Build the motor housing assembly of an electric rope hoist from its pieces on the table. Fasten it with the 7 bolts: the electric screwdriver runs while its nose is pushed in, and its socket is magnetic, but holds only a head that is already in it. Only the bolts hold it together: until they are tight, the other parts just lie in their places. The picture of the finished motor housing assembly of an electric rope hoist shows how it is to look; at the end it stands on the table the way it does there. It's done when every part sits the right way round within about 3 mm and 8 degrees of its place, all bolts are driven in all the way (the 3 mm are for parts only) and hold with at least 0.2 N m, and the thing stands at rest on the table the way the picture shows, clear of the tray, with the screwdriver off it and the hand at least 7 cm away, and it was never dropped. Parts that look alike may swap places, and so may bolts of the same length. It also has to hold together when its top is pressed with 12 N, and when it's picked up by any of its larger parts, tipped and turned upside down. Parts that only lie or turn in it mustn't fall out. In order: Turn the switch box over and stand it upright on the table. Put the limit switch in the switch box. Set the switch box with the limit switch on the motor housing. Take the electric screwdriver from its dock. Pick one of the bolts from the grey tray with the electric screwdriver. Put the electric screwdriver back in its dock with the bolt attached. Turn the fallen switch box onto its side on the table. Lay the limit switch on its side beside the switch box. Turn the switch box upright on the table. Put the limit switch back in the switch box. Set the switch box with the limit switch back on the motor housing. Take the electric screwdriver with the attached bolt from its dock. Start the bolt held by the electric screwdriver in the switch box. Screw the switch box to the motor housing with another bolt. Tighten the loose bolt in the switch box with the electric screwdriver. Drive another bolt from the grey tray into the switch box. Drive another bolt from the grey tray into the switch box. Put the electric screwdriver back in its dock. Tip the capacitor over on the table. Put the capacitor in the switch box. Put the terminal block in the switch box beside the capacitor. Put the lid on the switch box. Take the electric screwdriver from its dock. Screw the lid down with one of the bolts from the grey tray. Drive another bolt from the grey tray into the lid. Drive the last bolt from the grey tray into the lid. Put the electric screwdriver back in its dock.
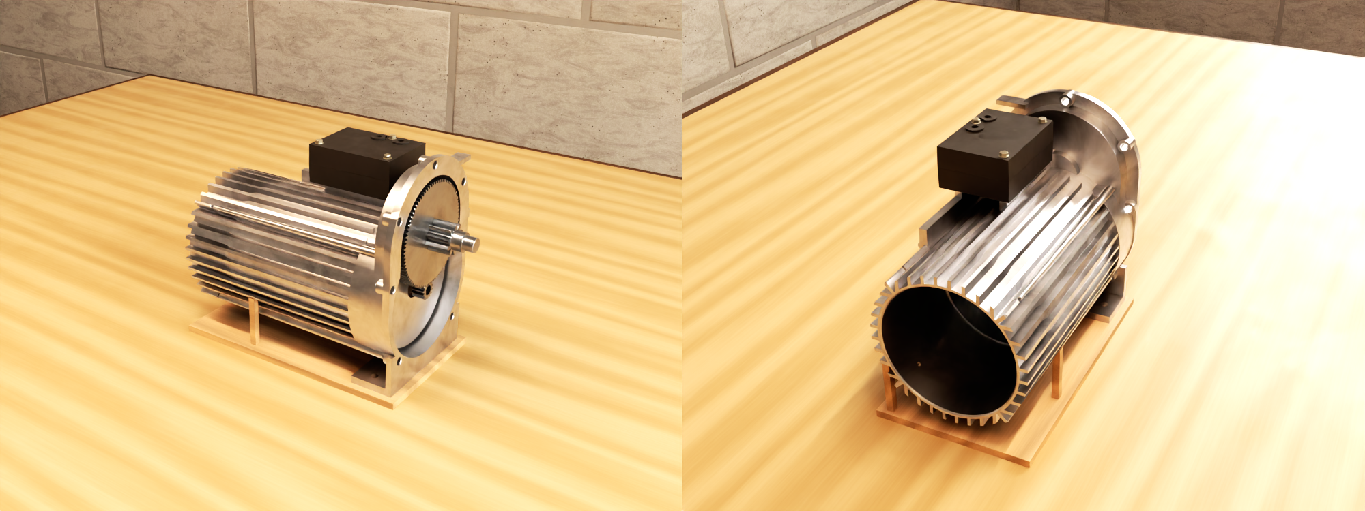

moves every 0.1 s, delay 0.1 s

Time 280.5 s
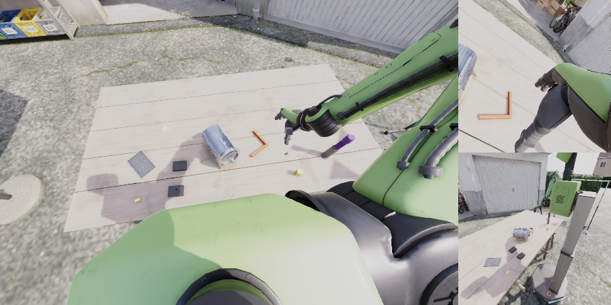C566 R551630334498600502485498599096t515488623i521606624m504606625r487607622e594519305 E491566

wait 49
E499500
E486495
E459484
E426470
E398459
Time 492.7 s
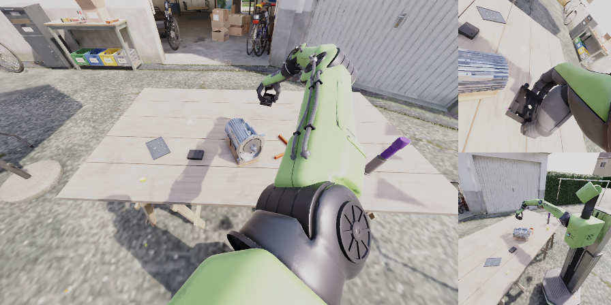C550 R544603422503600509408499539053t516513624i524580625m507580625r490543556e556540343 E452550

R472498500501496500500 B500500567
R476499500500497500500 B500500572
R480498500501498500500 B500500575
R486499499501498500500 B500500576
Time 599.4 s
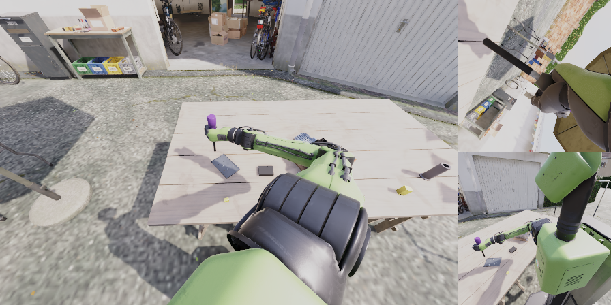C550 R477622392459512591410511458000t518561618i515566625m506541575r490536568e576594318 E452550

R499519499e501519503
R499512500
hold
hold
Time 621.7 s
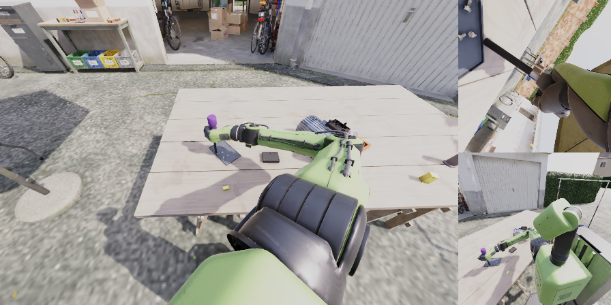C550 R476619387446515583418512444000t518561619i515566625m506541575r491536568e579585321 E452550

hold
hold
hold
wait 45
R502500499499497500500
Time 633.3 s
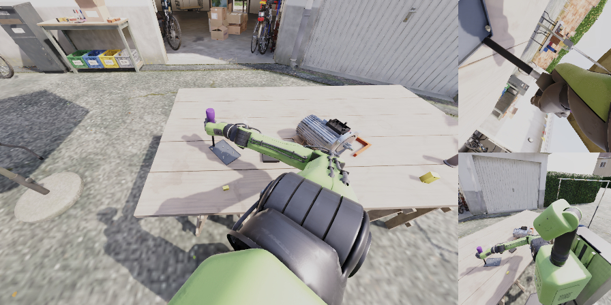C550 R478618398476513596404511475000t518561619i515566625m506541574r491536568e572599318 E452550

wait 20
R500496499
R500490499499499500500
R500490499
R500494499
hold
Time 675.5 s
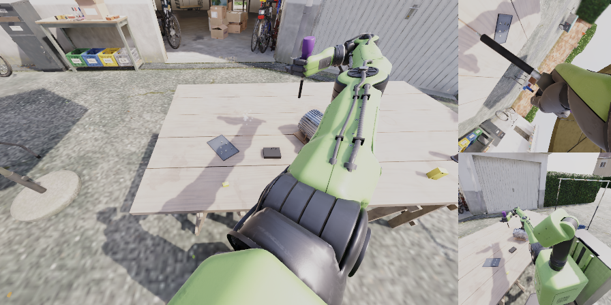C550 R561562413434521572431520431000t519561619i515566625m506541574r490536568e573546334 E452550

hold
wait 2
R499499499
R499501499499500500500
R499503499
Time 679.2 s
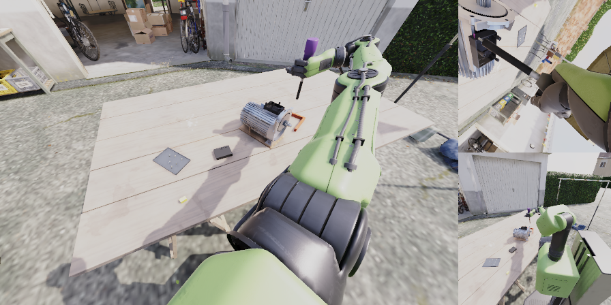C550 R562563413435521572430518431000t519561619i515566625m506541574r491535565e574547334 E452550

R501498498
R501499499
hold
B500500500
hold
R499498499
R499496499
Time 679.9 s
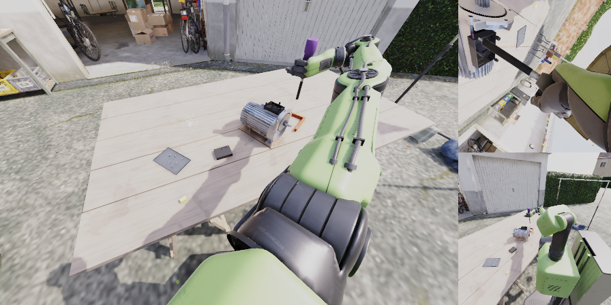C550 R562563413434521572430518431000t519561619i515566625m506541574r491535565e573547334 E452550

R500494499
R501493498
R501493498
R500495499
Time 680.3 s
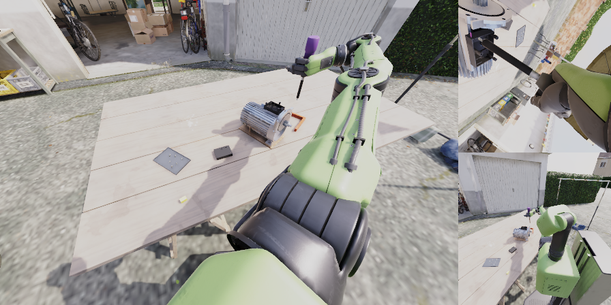C550 R562562413434521572430518431000t519561619i515566625m506541574r491535565e573546334 E452550

hold
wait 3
R500499499
R500501499
R500502499
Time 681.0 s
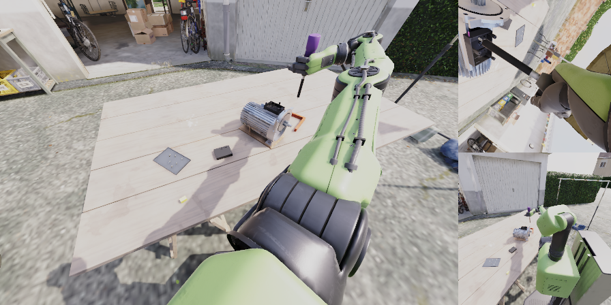C550 R562561413434521572430518431000t519561619i515566625m506541574r491535565e573546334 E452550

hold
R500500499
hold
hold
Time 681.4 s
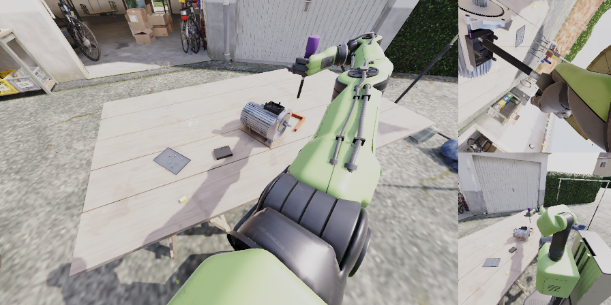C550 R562562413434521572430518431000t519561619i515566625m506541574r491535565e573546334 E452550

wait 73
R499499500500500500500
R499498500500501504500
R500497501499502508500
R501496501499503510500
R500495502500502510500
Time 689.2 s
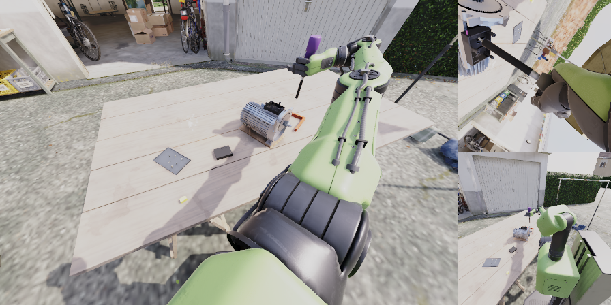C550 R562561413434517573428513432000t519561619i515566625m506541574r491535565e574548334 E452550

R491497502500499506500
R481499501500496502500
R476499501499495500500
R476499501499495500500
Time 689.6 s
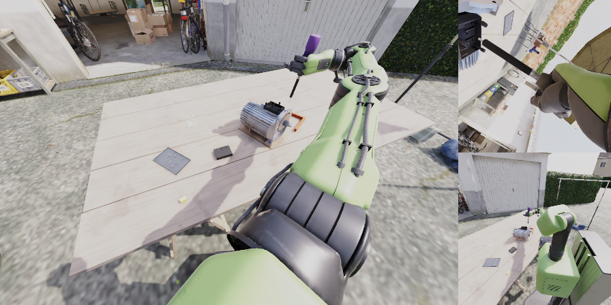C550 R558560414432510573427506431000t519561619i515566625m506541574r491535565e574550333 E452550

R476499501500495500500
R476499502500496499500
R476499502500497499500
R476499502499497500500
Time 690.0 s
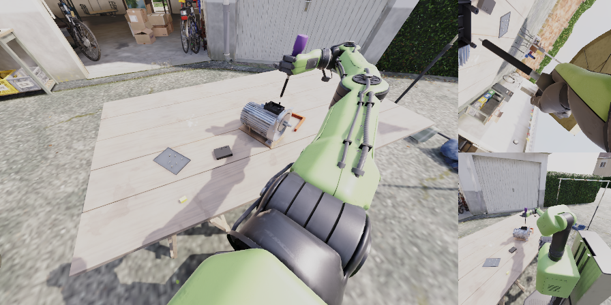C550 R547560415427511568432506427000t519561619i515566625m506541574r491535565e574550333 E452550

R477498502
R478499502
R486507501500499499500
R495516500
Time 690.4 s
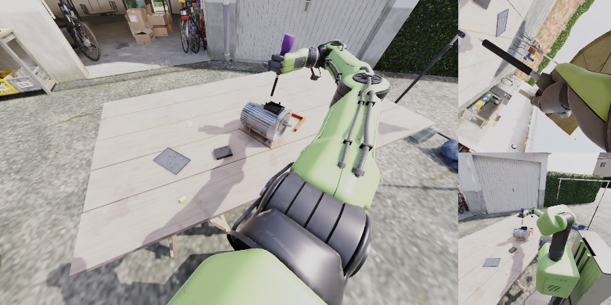C550 R537560416425511566434505425000t519561619i515566625m506541574r491535565e574549333 E452550

R500520500
R501519500500501500500e501510499
R500512499
hold
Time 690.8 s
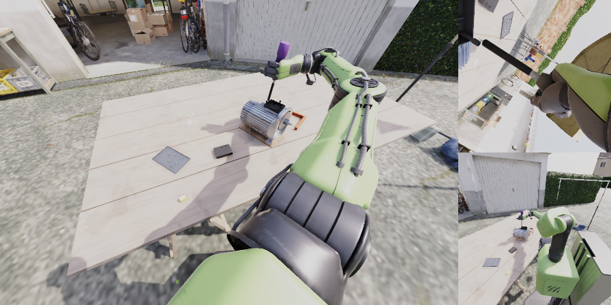C550 R536567417426510566434506425000t519561619i515566625m506541574r491535565e575553333 E452550

R499501498499500499500
hold
hold
hold
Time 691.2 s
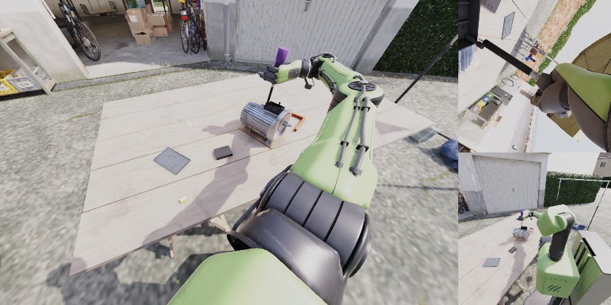C550 R536570417426511566434506425000t519561619i515566625m506541574r491535565e575554333 E452550

R500498499
hold
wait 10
R500500499
R500503500499501501500
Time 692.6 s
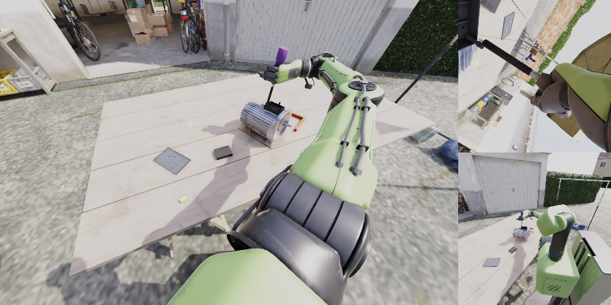C550 R536570417426511566434506425000t519561619i515566625m506541574r491535565e575554333 E452550

R500507500499501502500
R499510500r500502495
R498509500
R498504499
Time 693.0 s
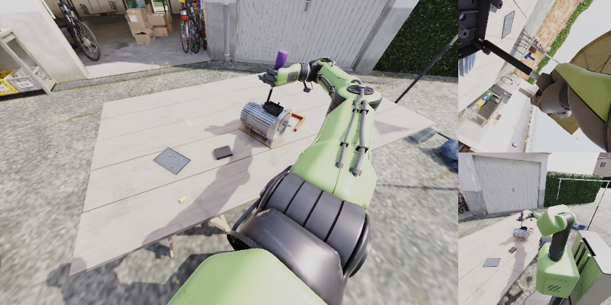C550 R535573417426510567433504426000t519561619i515566625m506541574r491535564e575556333 E452550

hold
hold
hold
hold
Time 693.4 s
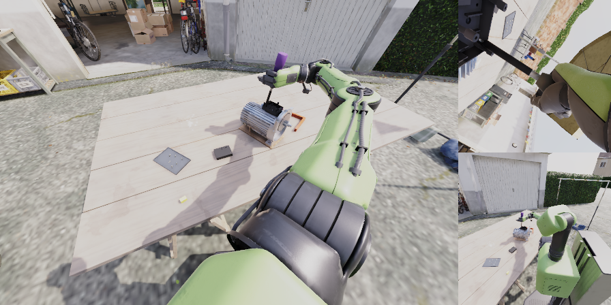C550 R535574417426509567433504426000t519561619i515566625m506541574r491535564e575557333 E452550

hold
hold
hold
hold
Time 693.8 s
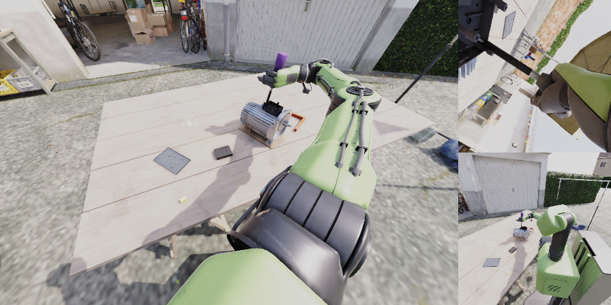C550 R535574417426509567433504426000t519561619i515566625m506541574r491535564e575557333 E452550

hold
hold
hold
hold
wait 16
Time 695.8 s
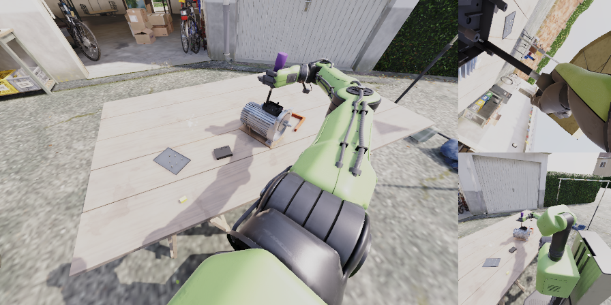C550 R535574417426509567433504426000t519561619i515566625m506541574r491535564e575557333 E452550

hold
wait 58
R497499498502499499500
R492499496507496496500
R489499495511494493500
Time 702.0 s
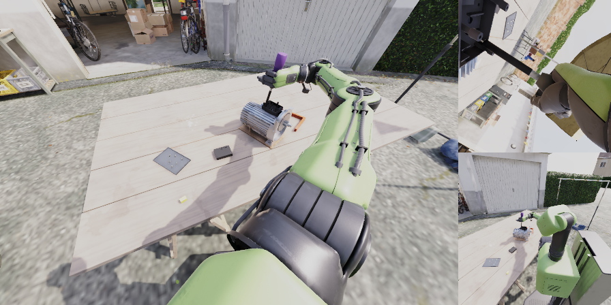C550 R534574416425508566435507425000t519561619i515566625m506541574r491535564e575556333 E452550

R488499494512493493500
R487499493512493493500
R486501492512492493500
R485501491513491494500
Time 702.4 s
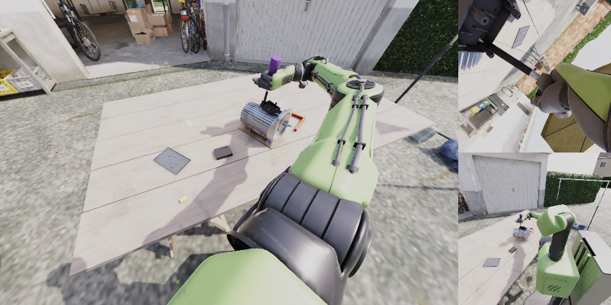C550 R529574414419504559445528422000t519561619i515566625m506541574r491535564e575553333 E452550

R485501491513490494500
R486502491512491494500
R487502491511491495500
R489503491510491496500
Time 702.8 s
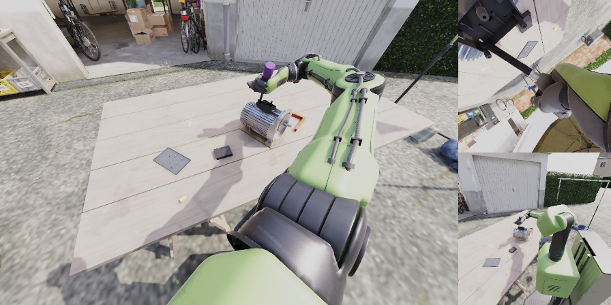C550 R522575410412500547459547422000t519561619i515566625m506541574r491535564e574549334 E452550

R489503491509491496500
R488503491509491496500
R488504491509491496500
R488505489509490497500
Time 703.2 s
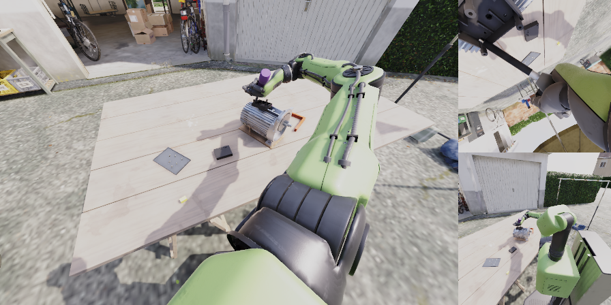C550 R517576406406498535472561426000t519561619i515566625m506541574r491535564e572546335 E452550

R486507486510489497500
R485508485510487497500
R484507484510487497500
R484507483510486498500
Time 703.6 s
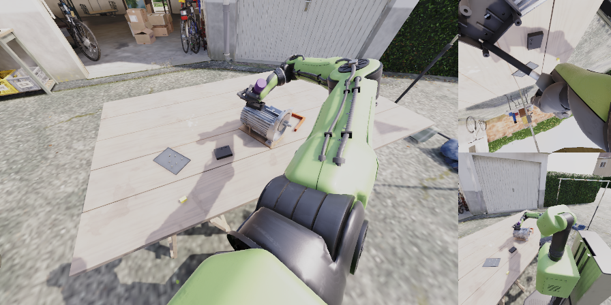C550 R510580399401498517487573433000t519561619i515566625m506541574r491535564e570543336 E452550

R484507484511486498500
R486509483510486499500
R488510480508486500500
R489511479507485501500
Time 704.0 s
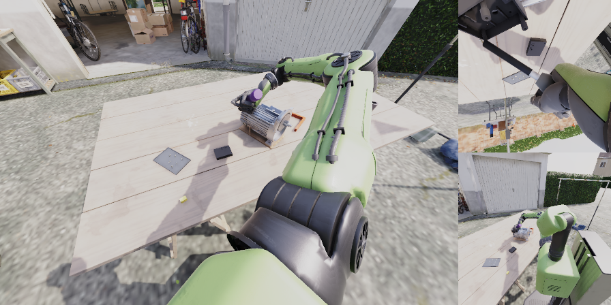C550 R504584391400497495500583444000t519561619i515566625m506541574r491535564e567540337 E452550

R490510479508485501500
R491511480508485501500
R490511480507485501500
R490511480507486501500
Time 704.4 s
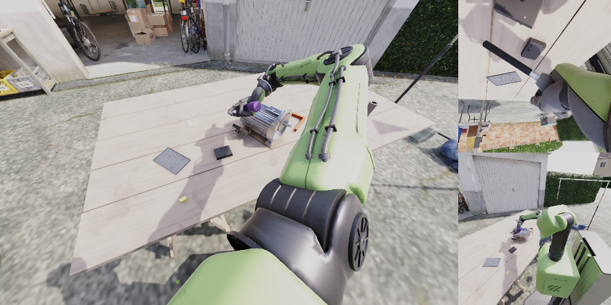C550 R499589381404496473509589455000t519561619i515566625m506541574r491535564e563538339 E452550

R489511480507485501500
R490511479507485502500
R493512477505485504500
R496512475504484505500
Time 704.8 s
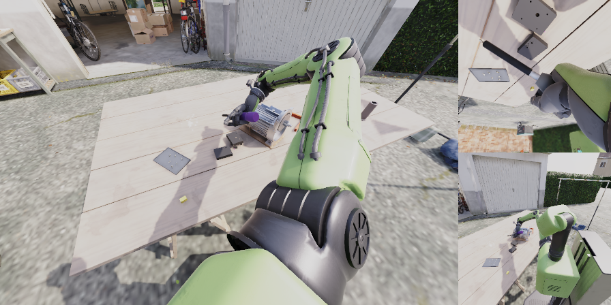C550 R495594371413496451514594467000t519561619i515566625m506541574r491535564e558536341 E452550

R496512475504484505500
R495511475504484505500
R495511475504484505500
R496508482503488504500
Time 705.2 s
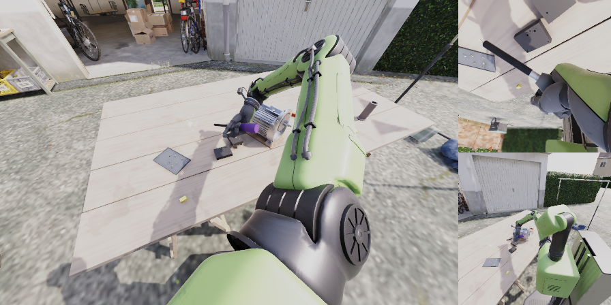C550 R494599358428491431512596476000t519561619i515566625m506541574r491534564e553535343 E452550

R498504492
hold
hold
R499499501501500499500
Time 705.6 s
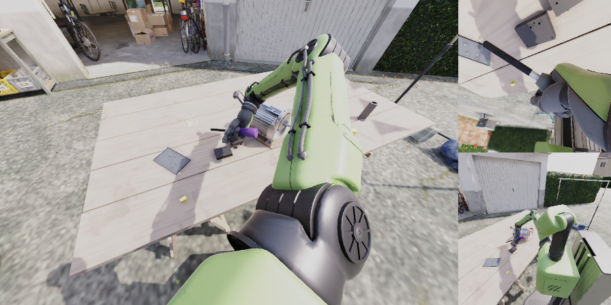C550 R494601354434490426510597478000t519561619i515566625m506541574r491534564e550535344 E452550

hold
hold
hold
hold
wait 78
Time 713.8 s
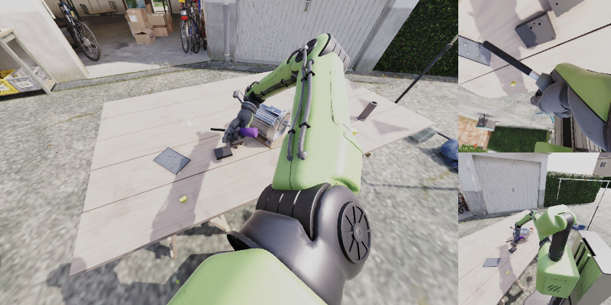C550 R494601355434490426510597478000t519561619i515566625m506541574r491534564e550535344 E452550

hold
hold
hold
hold
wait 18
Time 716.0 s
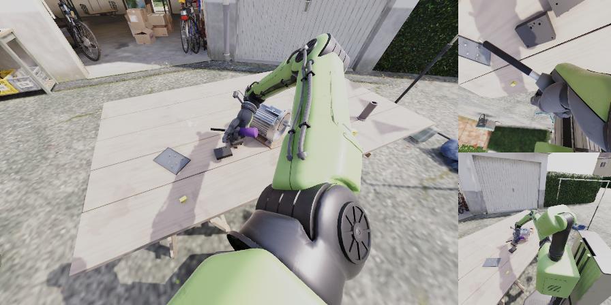C550 R494601355434490426510597478000t519561619i515566625m506541574r491534564e550535344 E452550

hold
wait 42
R499496500
R499489500
R499481500e499482500
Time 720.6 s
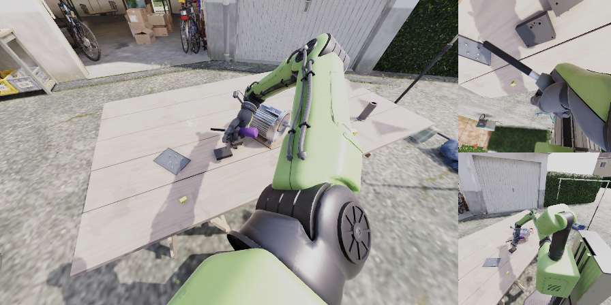C550 R494601355434491426510597478000t519561619i515566625m506541574r491534564e550536344 E452550

R499476500e499477500
R499476500e499476500
R500481500e499480500
R500488499
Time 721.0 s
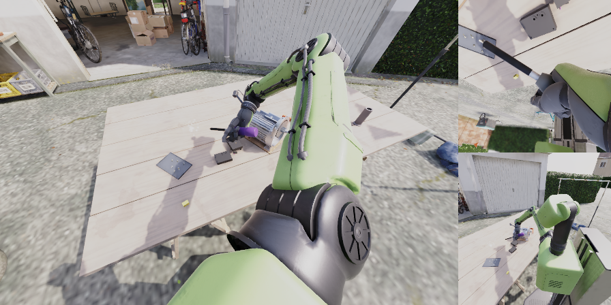C550 R493600355434490426510597478000t519561619i515566625m506541574r491534564e550536344 E452550

hold
hold
hold
hold
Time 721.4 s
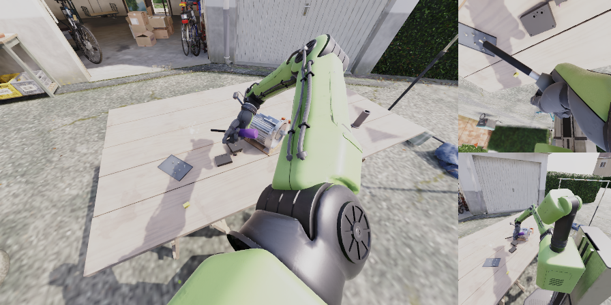C550 R494602354434491426511597478000t519561619i515566625m506541574r491534564e550535344 E452550

hold
hold
R499496501
R499489501e499491500
R499481500e499482500
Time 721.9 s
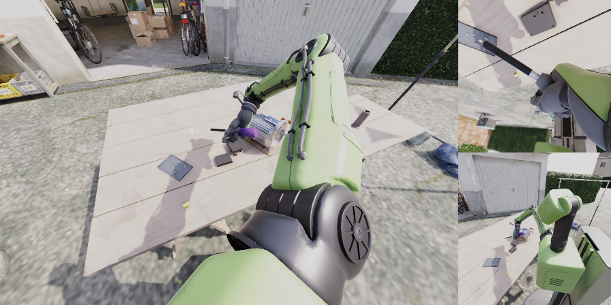C550 R494601355434490426510597478000t519561619i515566625m506541574r491534564e550535344 E452550

R499476499e499476500
R499476499e499477500
R499480500e499480500
R500488500
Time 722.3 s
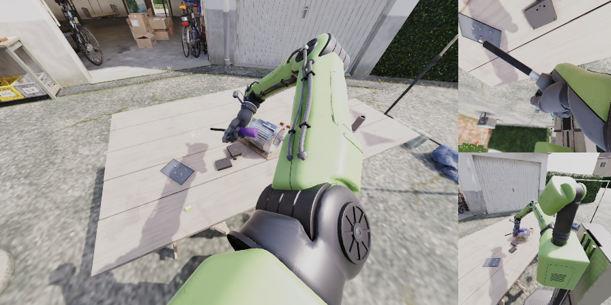C550 R493600355434490426510597478000t519561619i515566625m506541574r491534564e550536344 E452550

hold
hold
hold
hold
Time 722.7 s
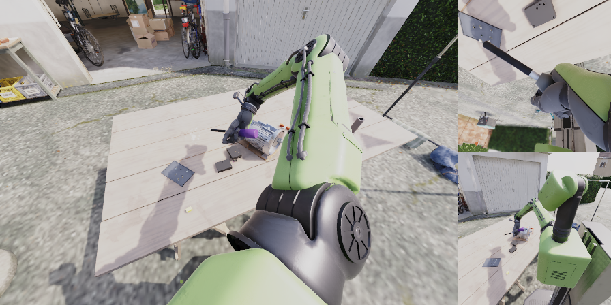C550 R494602354434491426511597478000t519561619i515566625m506541574r491534564e550535344 E452550

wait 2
R498499500 B498500503
R496499499501499499500 B494500508
R494498497 B488500514
R492497495502498499500 B483500520
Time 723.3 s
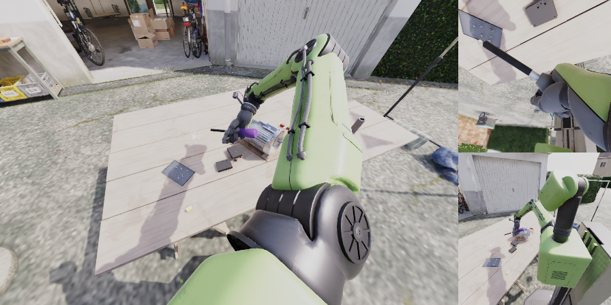C550 R493601354434491425511597479000t519561619i515566625m506541574r491534564e550535344 E452550

R491497494502498499500 B479499526
R490497495502498498500 B474499533
R490498495502498498500 B469499537
R492498495502498499500 B465499541
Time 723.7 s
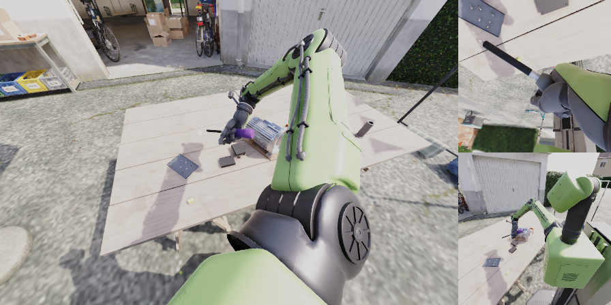C550 R490601352436493423513597481000t519561619i515566625m506541574r491534564e547533344 E452550

R493497494502498499500 B461498548
R493497495 B457498553
R492498495501498498500 B453498557
R494498495501498499500 B450497560
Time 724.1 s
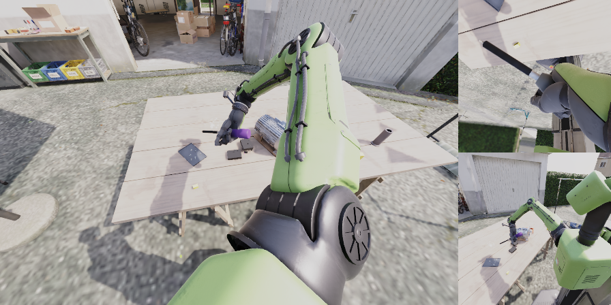C550 R486600350439495421514598483000t519561619i515566625m506541574r491534564e545530344 E452550

R494498496502498499500 B446497566
R493498496 B443496568
R495498496501499499500 B441496572
R495498497501499499500 B438496575
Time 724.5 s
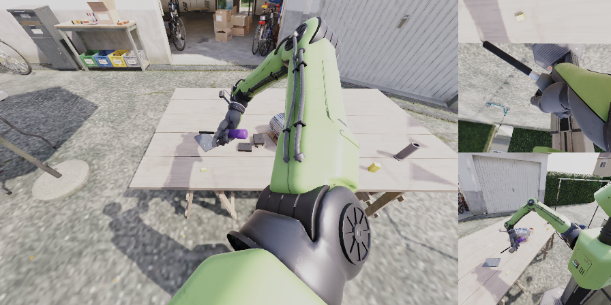C550 R484599348441497419515598485000t519561619i515566625m506541574r491534564e543528345 E452550

R496499498501499499500 B436495576
R497499497501499499500 B435495579
R497499498501499499500 B433495580
R497499499 B432495581
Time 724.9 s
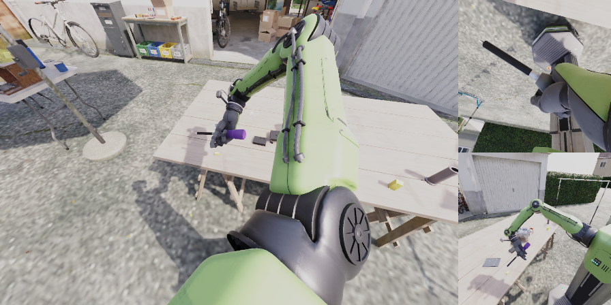C550 R482599346442498418516598486000t519561619i515566625m506541574r491534564e541527345 E452550

R498499499 B432494583
R498499499 B431494584
R498500500501499500500 B431494582
R500500501 B432494580
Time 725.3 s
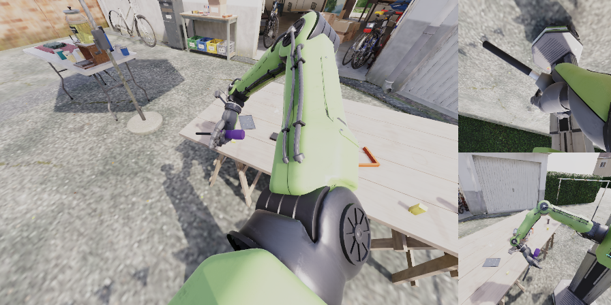C550 R481599346443499418517598487000t519561619i515566625m506541574r491534564e541526345 E452550

R501500502500500499500 B432494580
R501500502500501499500 B434495578
R501501502500501500500 B435495577
R501500502500501500500 B437495576
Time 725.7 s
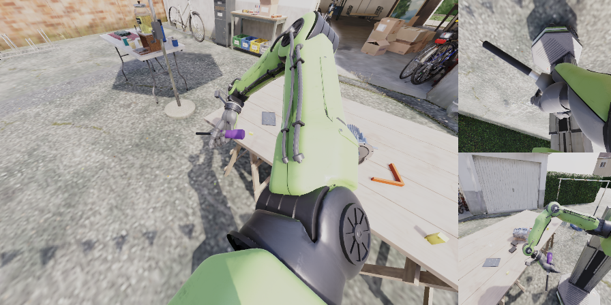C550 R482599346443499418517598487000t519561619i515566625m506541574r491534564e540527345 E452550

R501500502 B439495573
R502500503 B442495570
R503501504500501500500 B445495566
R503501505499502500500 B448496561
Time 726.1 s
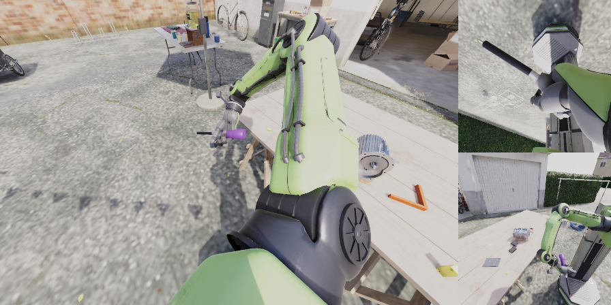C550 R483599347443498418516598486000t519561619i515566625m506541574r491534564e541527345 E452550

R504501505499502500500 B451496556
R505501505499502500500 B454497552
R505502505 B458497546
R505502506499502500500 B462498542
